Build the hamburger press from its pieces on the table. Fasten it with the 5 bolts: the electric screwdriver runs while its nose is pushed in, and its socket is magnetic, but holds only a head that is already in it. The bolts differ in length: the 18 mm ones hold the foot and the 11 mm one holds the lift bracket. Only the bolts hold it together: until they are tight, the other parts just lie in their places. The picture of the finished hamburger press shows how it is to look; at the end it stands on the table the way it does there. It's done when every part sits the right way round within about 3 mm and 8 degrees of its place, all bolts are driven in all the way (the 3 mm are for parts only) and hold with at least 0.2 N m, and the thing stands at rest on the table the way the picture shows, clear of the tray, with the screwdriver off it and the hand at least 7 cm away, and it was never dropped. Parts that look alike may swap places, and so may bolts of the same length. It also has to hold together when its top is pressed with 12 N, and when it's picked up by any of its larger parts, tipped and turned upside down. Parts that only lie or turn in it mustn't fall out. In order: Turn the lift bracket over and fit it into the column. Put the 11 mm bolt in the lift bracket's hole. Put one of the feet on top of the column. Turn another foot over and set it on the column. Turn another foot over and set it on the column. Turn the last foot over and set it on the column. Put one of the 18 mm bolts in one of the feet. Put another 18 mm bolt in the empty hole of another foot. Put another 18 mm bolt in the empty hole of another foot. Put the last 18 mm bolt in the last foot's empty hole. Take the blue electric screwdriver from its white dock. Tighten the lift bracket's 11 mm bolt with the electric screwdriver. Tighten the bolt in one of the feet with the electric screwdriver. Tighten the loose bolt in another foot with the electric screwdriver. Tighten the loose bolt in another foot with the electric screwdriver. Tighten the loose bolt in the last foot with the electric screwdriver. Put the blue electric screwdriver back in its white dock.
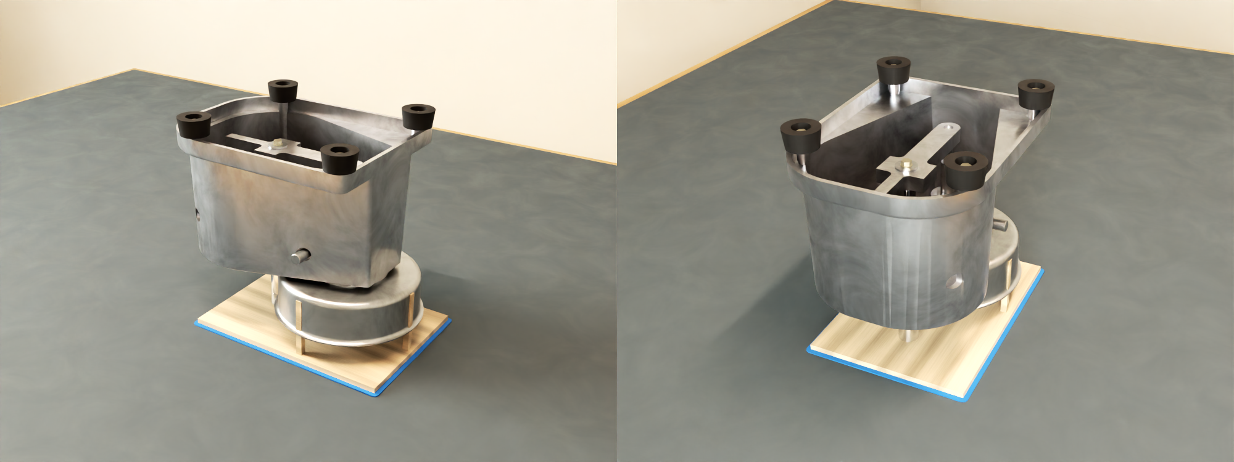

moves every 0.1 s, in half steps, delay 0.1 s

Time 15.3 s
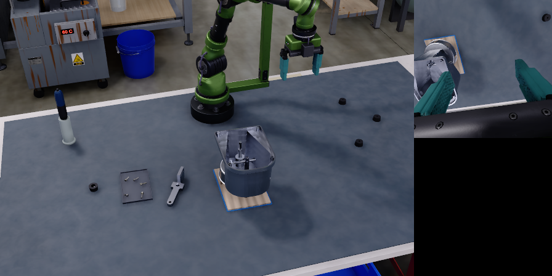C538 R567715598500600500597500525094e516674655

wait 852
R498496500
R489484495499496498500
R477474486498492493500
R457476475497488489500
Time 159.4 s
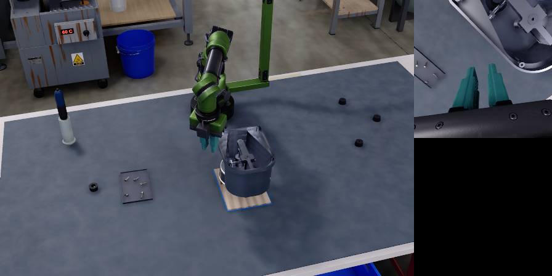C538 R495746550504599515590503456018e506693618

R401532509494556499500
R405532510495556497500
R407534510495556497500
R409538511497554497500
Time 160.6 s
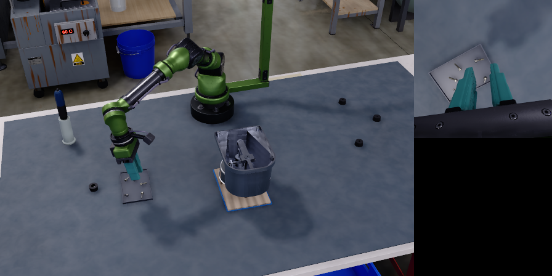C538 R440779555521598493483496402024e481704612

R477560503502538492500
R488542499501526494500
R494526499500514498500
R498512500500506500500
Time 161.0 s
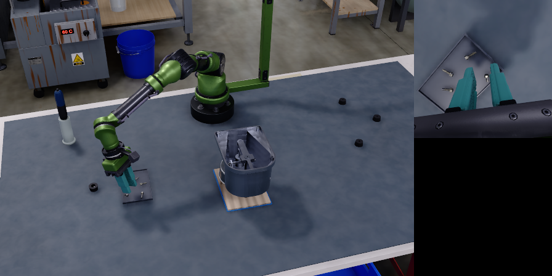C538 R434792555525596488455500411024e476711609

hold
hold
hold
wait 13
R500502500500500498489
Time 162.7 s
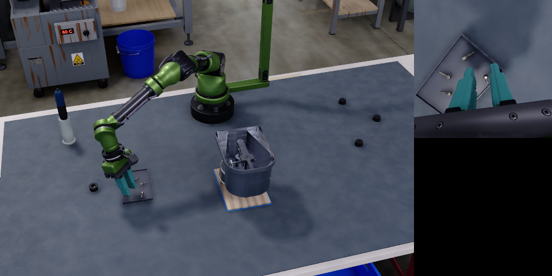C538 R434794555524596487453500412024e476711609

R500510498499498498500
R499520498
R498522500500498500500
R498516500
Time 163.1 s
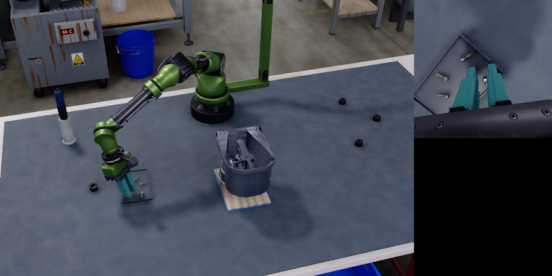C538 R433797555525596487454500411013e475713609

R500510500
R500508500
R500506500
R500506500
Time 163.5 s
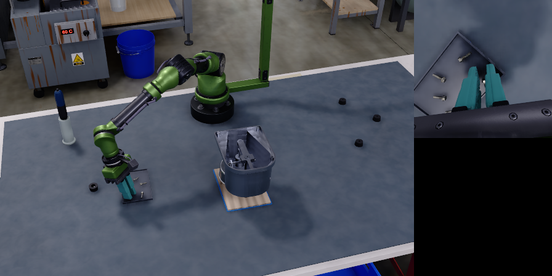C538 R433799555525596487454500411013e475714608

hold
R500502500500500500487
hold
hold
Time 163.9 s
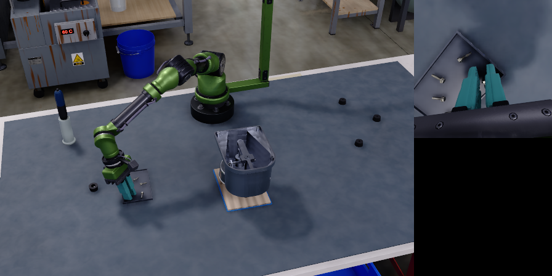C538 R433799555525596487454500411013e475715608

hold
hold
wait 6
Re487490511
hold
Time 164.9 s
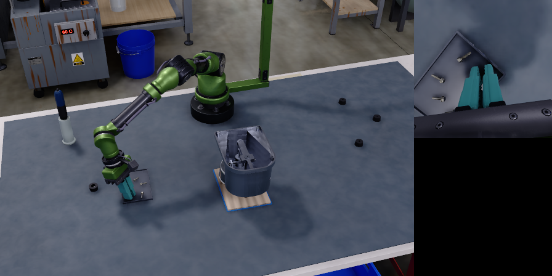C538 R433799555525596487454500411008e475715608

hold
hold
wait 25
R500496500
R501486502
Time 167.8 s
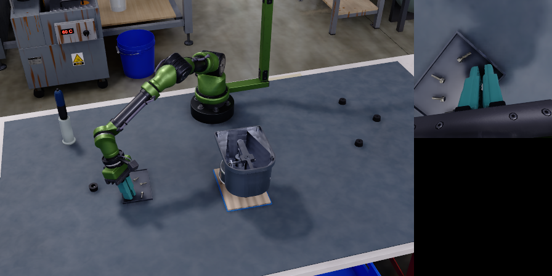C538 R433799555525596487454500411008e473713609

R501478504
R502490509500502498500
R503506511
R502512509
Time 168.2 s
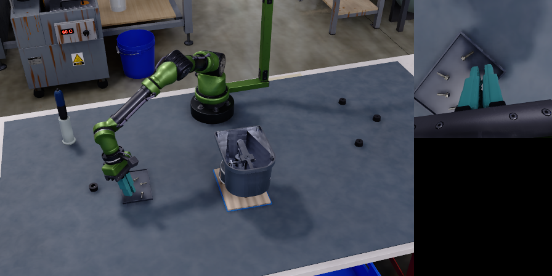C538 R434797556526596487454500411008e474711610

R501512502
R500510502
R500506502500502500514
R500504500500502500508
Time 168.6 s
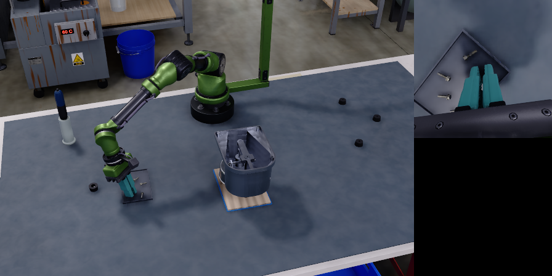C538 R434799557526596487453501411008e473712610

hold
R500500500
hold
hold
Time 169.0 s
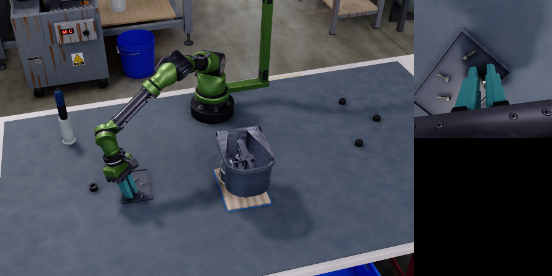C538 R434799557526596487453501412021e474712610

hold
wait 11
R500500500502500507500
R500502498507498514500
R502502499511498521500
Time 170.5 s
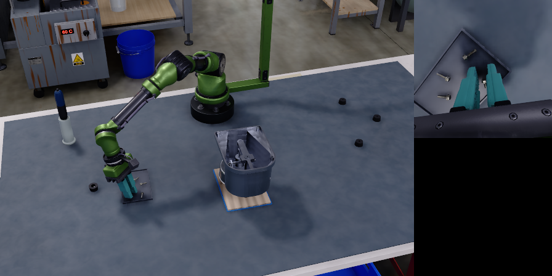C538 R434799557524596488453500412016e474711610

R500502500514500526500
R500502500514500526500
R500502502513498524500
R498502501508498518500
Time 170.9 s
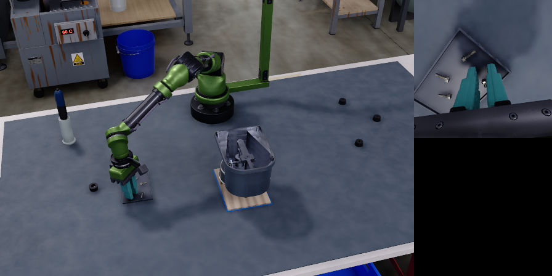C538 R434800557507600497453501412016e483711607

R498502500505500512500
R500502500
R502500500500500502484
R500500500500500500500
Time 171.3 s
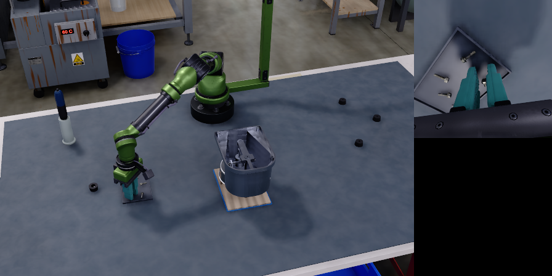C538 R434800557497600502454500411016e488712605

hold
hold
hold
hold
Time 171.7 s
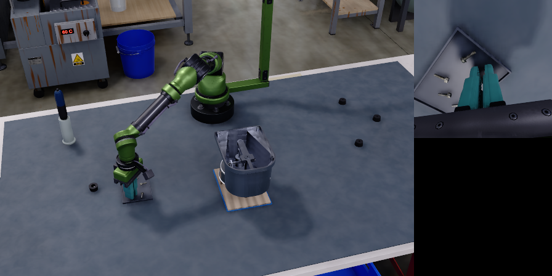C538 R434800557497600502454500411008e488712605

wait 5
Re490492506
hold
hold
hold
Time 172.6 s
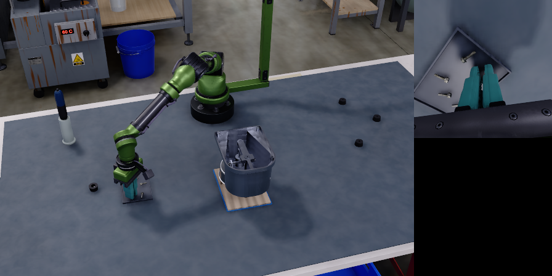C538 R434800557497600502454500411008e486711606

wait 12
R500486500500498498500
R501470502501498496500
R504448501503494488500
R509428498507486481500
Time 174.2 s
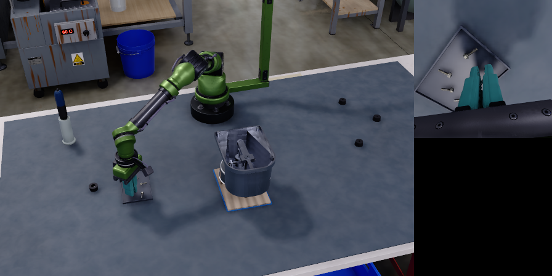C538 R434796557500600502455502411008e486710607

R523414497508482475500
R539406501507480471500
R555404501508480467500
R566410498506480467500
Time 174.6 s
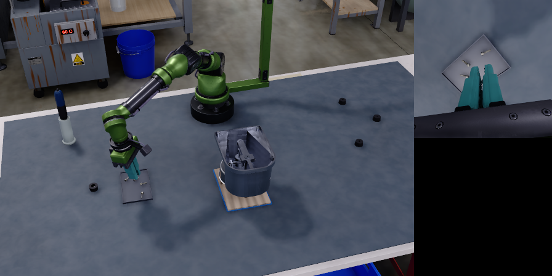C538 R440777557518598508469514406008e480707610

R578418494504480466500
R583426496505480464500
R591436498505480464500
R597442501502482466500
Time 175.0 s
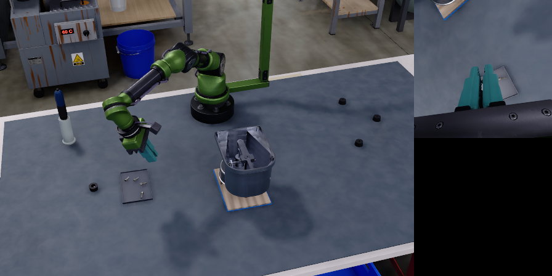C538 R457759556540590516489522403008e478706612

R600448502500482465500
R600452502501482463500
R601458500499484463500
R601462498497484462500e502490507
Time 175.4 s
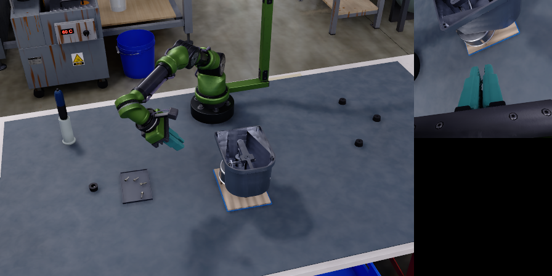C538 R479748557560577523508523403008e479703613

R605466499496484464500
R605472499496486464500e514490503
R606480497496488464500
R604486497494490464500
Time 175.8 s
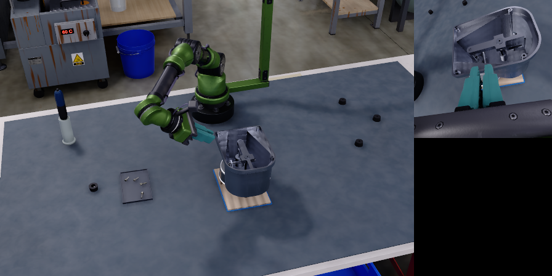C538 R502741556575559529524516404008e482701614

R604498497493490463500
R599510500492492465500
R576526500495494472500
R546540499495496478500
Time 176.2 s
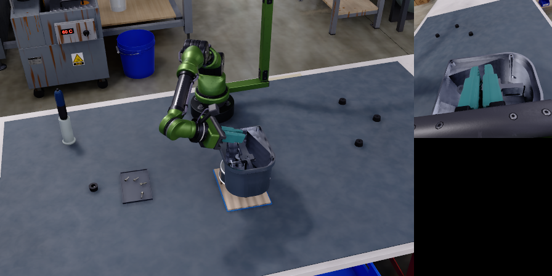C538 R524741556586539532534503406008e488701612

R521544497497498487500
R509542496
R500532498
R498520500500500500500
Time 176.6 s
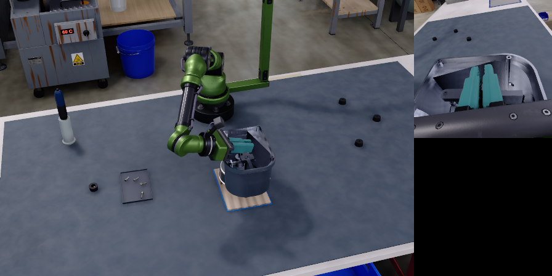C538 R528750556589532533535499406008e490705609

R498510500
hold
hold
hold
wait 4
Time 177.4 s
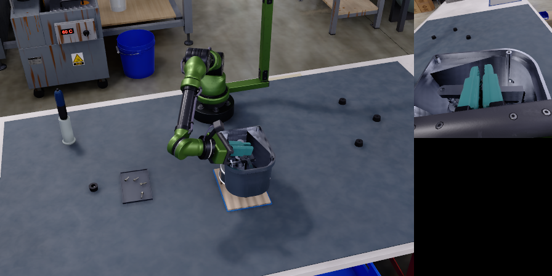C538 R528752556589532533535499406008e489706608

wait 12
R498500500
R496502499
R496504499
R498506500
R500506500
